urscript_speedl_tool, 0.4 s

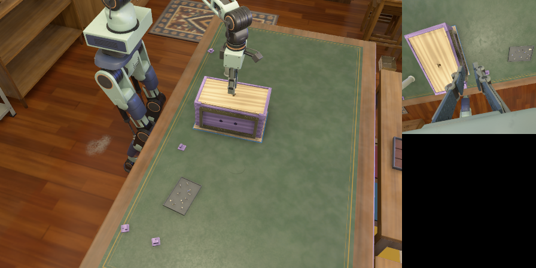R 112 896 967, 0 100 0, -26 0 -97, 22. Base. Camera 2000, 0 77 64, 100 1 0

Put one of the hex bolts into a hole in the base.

speedl(in_tool([0.000, 0.000, 0.000, 0.00, 0.00, 0.00]), a=5)
rq_move(214)
set_base([0.046, -0.141, 0.000])
